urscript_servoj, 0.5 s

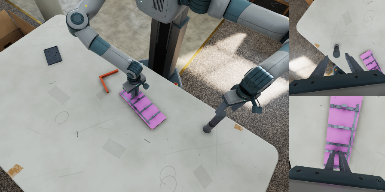R joints 79 -5 -112 90 -101 69 22, 466 148 34, 0 0 -100, 98 -21 0, 17. L joints 89 98 -84 115 -88 94 -112, 376 608 277, 0 0 -100, 79 -61 0, 70. Torso joints 754. Base. Camera 890 501 1056, -39 -26 -88, -60 80 3
servoj([1.3845, -0.0919, -1.9525, 1.5688, -1.7680, 1.2086, 0.3848]) # right
rq_move(222) # right
servoj([1.5503, 1.7157, -1.4709, 1.9995, -1.5359, 1.6405, -1.9468]) # left
rq_move(115) # left
set_torso([0.754])
set_base([0.000, 0.000, 0.0000])

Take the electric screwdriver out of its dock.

servoj([1.3889, -0.0925, -1.9491, 1.5715, -1.7630, 1.2127, 0.3854]) # right
rq_move(192) # right
servoj([1.5460, 1.7183, -1.4766, 2.0021, -1.5389, 1.6310, -1.9470]) # left
set_base([0.000, 0.000, -0.0004])
